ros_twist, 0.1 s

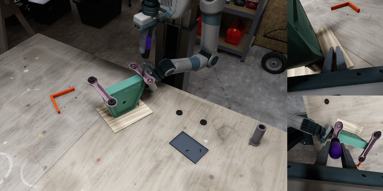R 460 127 344, 2 -9 -100, 98 -21 4, 33. L 486 27 22, 63 -54 -56, -66 -75 0, 8. Base. Camera 1257 616 976, -61 -38 -70, -53 85 0

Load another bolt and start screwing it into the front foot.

right_twist: {linear: {x: -0.019, y: 0.001, z: 0.000}, angular: {x: -0.02, y: -0.14, z: 0.05}}
right_gripper: {position: 0.001}
left_twist: {linear: {x: 0.000, y: 0.000, z: 0.000}, angular: {x: 0.00, y: 0.00, z: 0.00}}
left_gripper: {position: 0.009}
cmd_vel: {linear: {x: 0.000, y: 0.000}, angular: {z: 0.00}}
